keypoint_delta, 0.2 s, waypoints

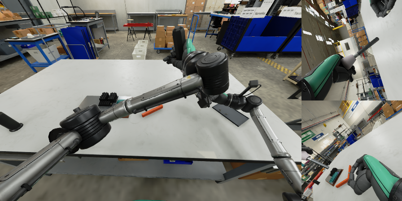R 212 321 373, -98 15 -15, -15 -1 99, 0, tips 17 39 106, 19 52 108, 7 43 70, -10 41 63, -21 39 57. L 64 153 384, -67 30 68, -67 17 -73, 0, tips 16 -63 116, 22 -47 118, 5 -31 116, -9 -36 73, -23 -36 70. Base. Head 2 29. Camera 433, 0 69 73, 100 1 0

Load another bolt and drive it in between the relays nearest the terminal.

R474507508504468478501469477t500502499i500498499m500500500r500500500l500500500 L500498500497503496503502503t508489493i497511494m500499500r500496493l502496489 B500500500
